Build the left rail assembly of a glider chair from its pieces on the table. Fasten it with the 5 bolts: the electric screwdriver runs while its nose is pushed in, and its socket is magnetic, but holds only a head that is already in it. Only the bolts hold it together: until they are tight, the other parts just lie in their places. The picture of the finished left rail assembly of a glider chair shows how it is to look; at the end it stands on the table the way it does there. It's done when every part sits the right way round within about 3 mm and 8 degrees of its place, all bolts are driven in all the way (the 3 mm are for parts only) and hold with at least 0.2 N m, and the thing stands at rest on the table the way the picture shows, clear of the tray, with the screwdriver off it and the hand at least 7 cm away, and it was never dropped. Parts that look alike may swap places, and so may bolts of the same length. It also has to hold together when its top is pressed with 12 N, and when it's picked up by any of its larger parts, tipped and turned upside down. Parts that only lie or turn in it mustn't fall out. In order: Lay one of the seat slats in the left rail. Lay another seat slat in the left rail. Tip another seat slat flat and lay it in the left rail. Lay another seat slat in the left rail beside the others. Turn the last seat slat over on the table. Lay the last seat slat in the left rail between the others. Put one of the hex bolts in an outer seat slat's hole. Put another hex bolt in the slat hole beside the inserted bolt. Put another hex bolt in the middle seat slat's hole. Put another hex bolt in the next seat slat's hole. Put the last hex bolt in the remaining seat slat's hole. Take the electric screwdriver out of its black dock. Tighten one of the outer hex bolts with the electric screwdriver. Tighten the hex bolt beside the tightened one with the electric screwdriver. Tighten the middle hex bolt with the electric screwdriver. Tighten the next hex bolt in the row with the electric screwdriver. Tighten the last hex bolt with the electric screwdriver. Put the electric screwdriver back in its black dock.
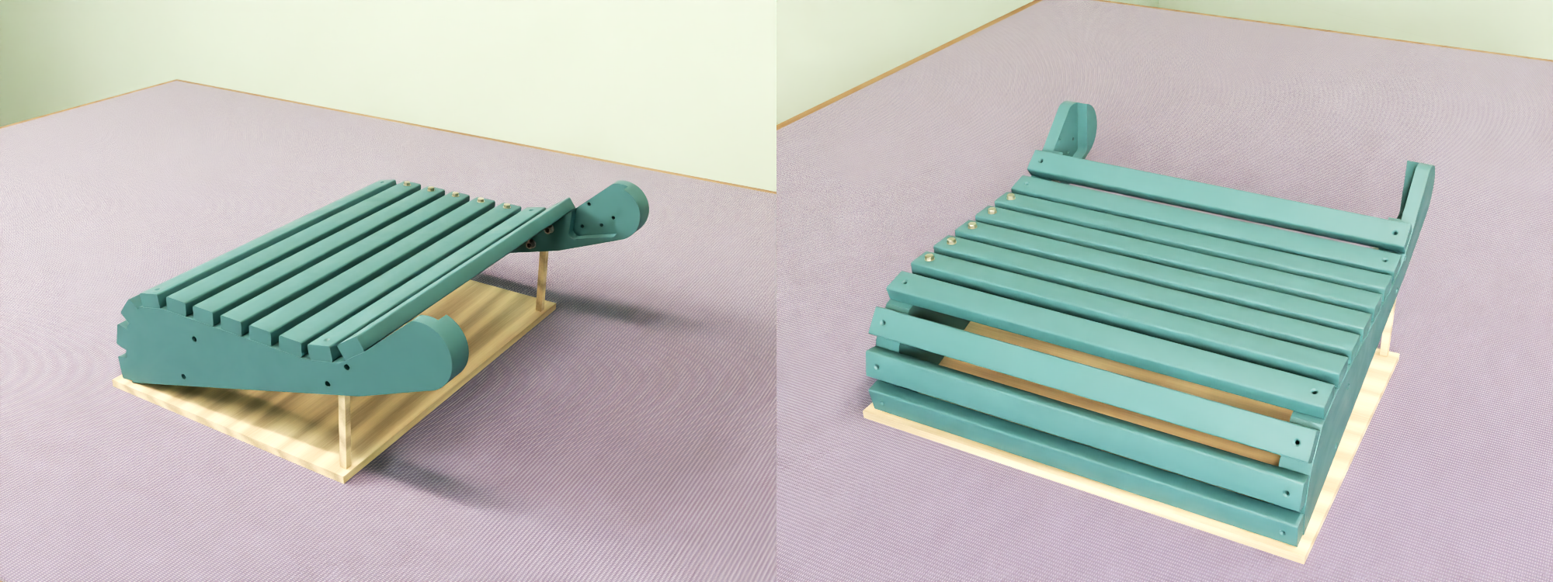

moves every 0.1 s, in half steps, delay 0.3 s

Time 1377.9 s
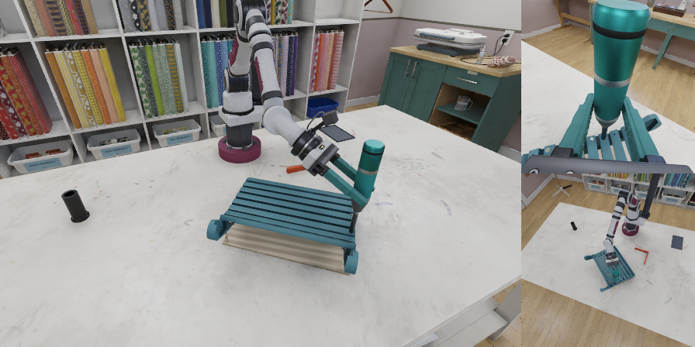C534 R556591360575546453446503416038

hold
hold
hold
hold
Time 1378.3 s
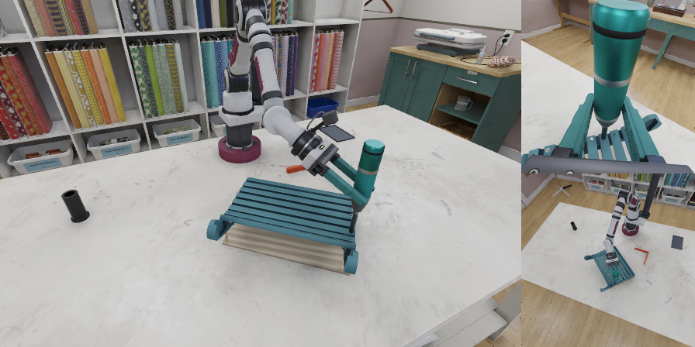C534 R556591360575546453446503416038

hold
hold
hold
hold
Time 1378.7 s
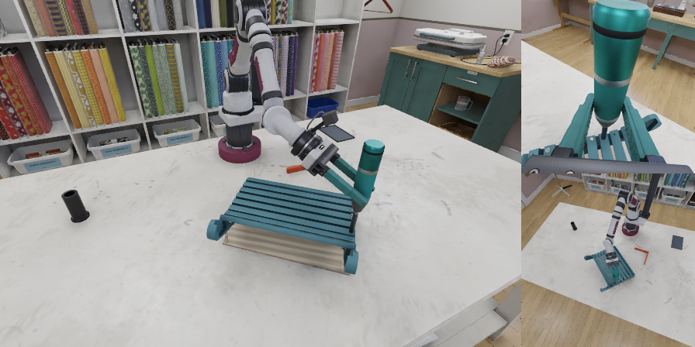C534 R556591360575546453446503416038

hold
hold
hold
hold
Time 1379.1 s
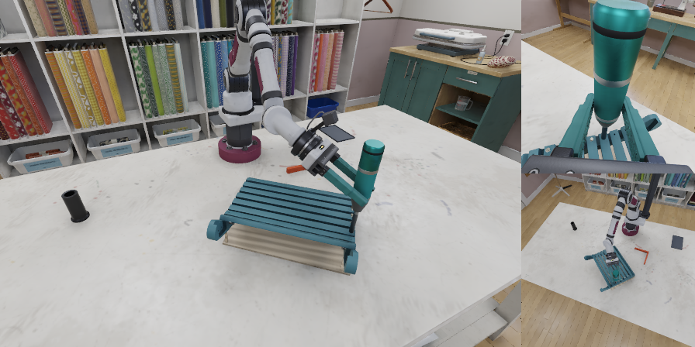C534 R556591360575546453446503416038

hold
hold
hold
hold
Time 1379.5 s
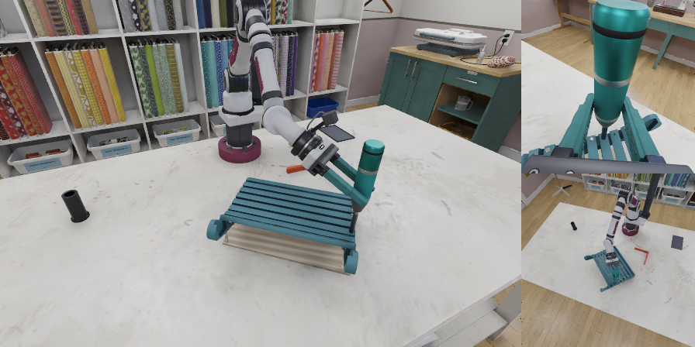C534 R556591360575546453446503416038

hold
hold
hold
hold
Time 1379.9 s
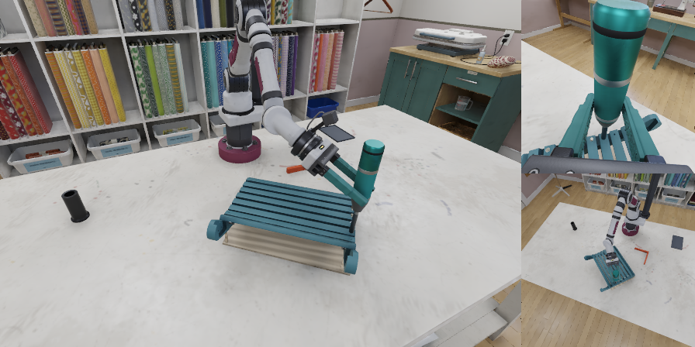C534 R556591360575546453446503416038

hold
hold
hold
hold
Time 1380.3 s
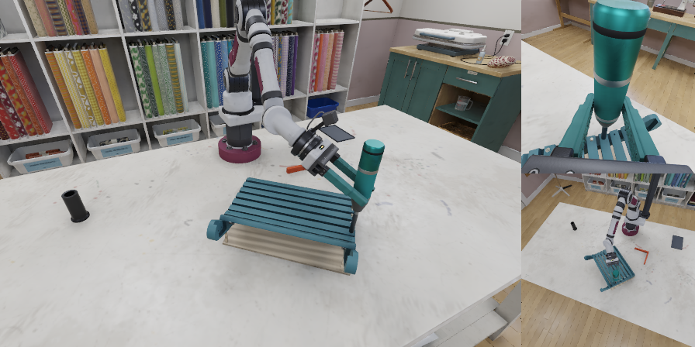C534 R556591360575546453446503416038

hold
hold
hold
hold
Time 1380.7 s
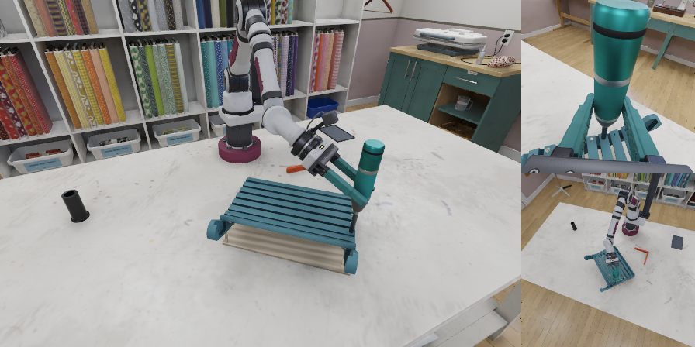C534 R556591360575546453446503416038

hold
hold
hold
hold
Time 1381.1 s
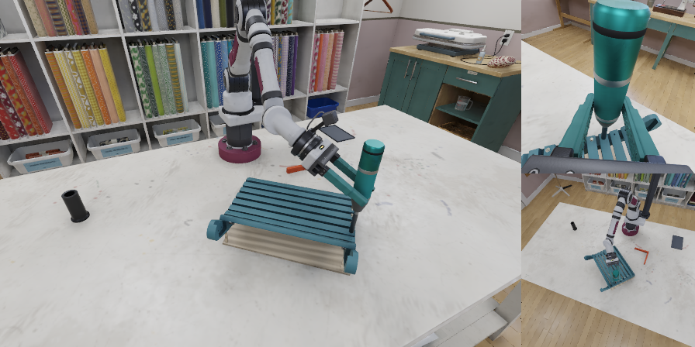C534 R556591360575546453446503416038

hold
hold
hold
hold
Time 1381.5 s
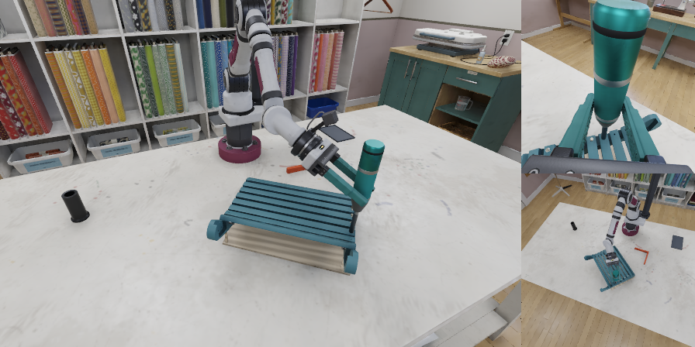C534 R556591360575546453446503416038

hold
hold
hold
hold
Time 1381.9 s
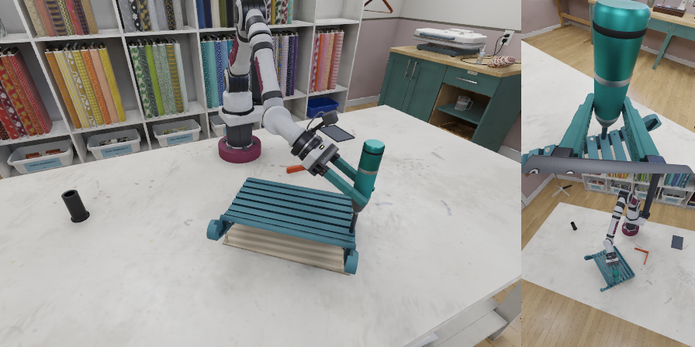C534 R556591360575546453446503416038

hold
hold
hold
hold
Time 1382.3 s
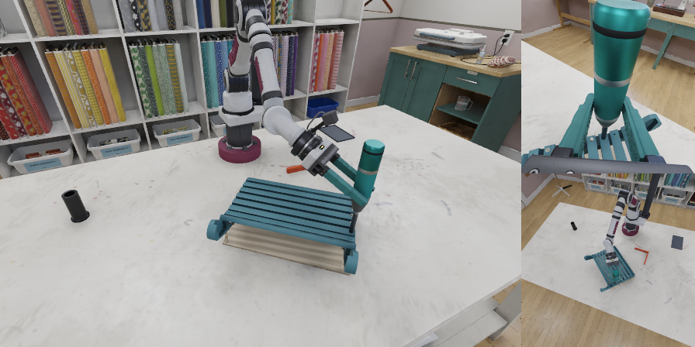C534 R556591360575546453446503416038

hold
hold
hold
hold
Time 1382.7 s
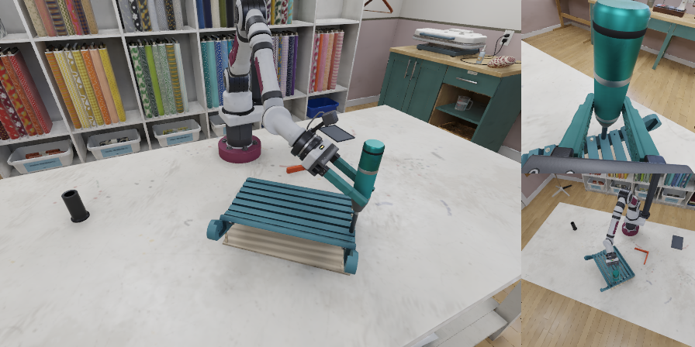C534 R556591360575546453446503416038

hold
hold
hold
hold
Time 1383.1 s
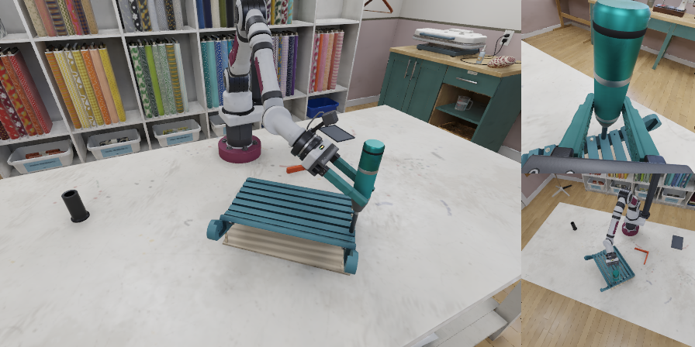C534 R556591360575546453446503416038

hold
hold
hold
hold
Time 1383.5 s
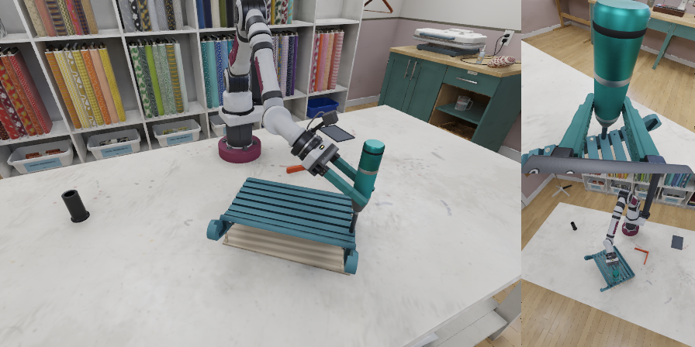C534 R556591360575546453446503416038

hold
hold
hold
hold
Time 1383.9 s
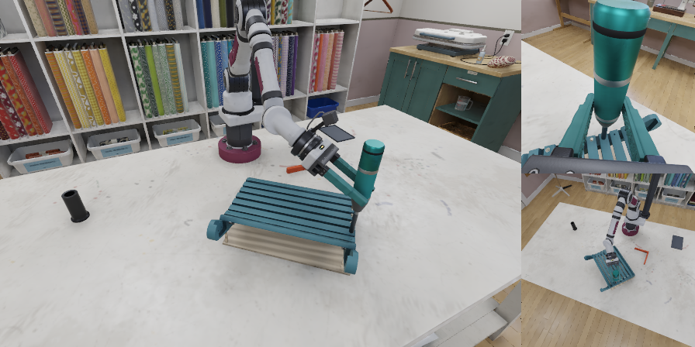C534 R556591360575546453446503416038

hold
hold
hold
hold
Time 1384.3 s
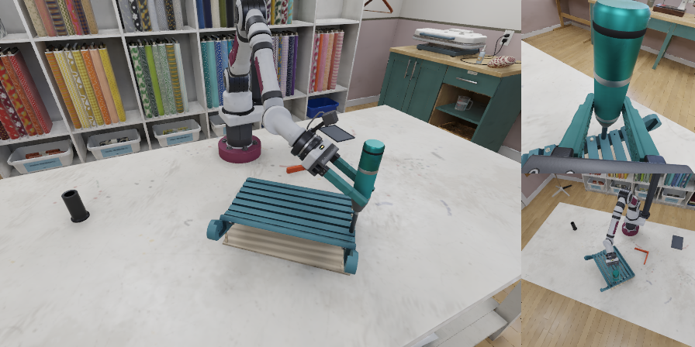C534 R556591360575546453446503416038

hold
hold
hold
hold
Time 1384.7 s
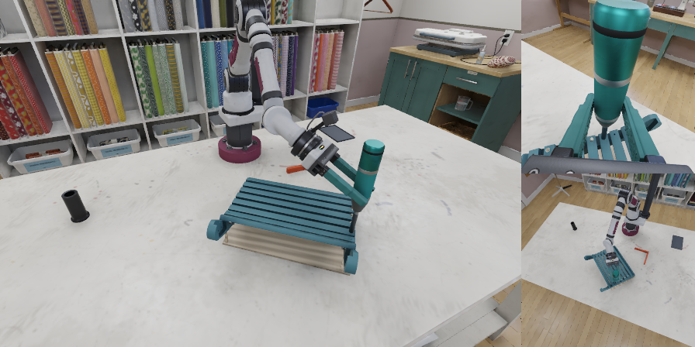C534 R556591360575546453446503416038

hold
hold
hold
hold
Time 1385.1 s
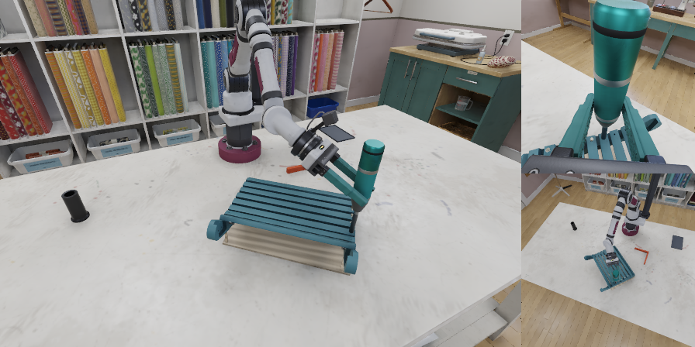C534 R556591360575546453446503416038

hold
hold
hold
hold
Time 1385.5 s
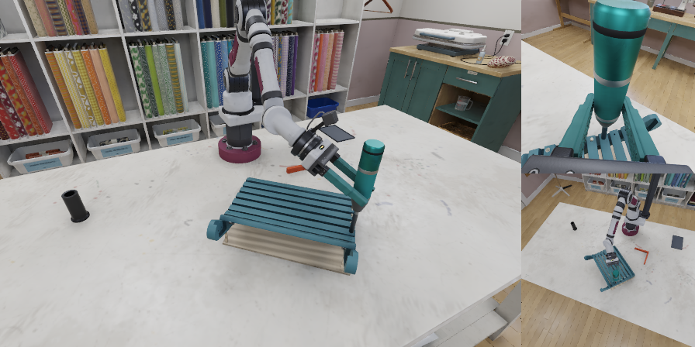C534 R556591360575546453446503416038

hold
hold
hold
hold
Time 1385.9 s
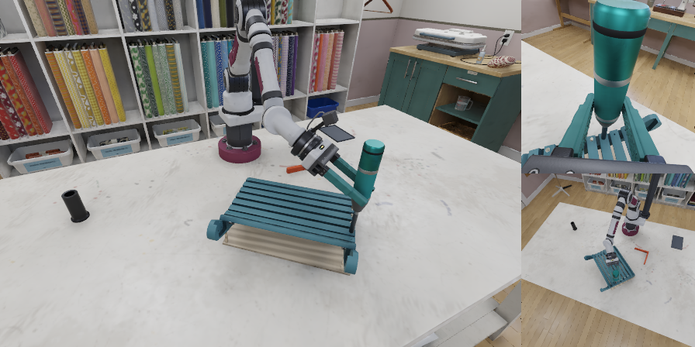C534 R556591360575546453446503416038

hold
hold
hold
hold
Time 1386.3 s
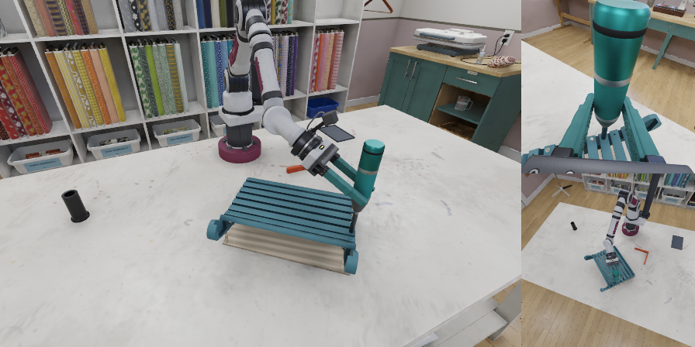C534 R556591360575546453446503416038

hold
hold
hold
hold
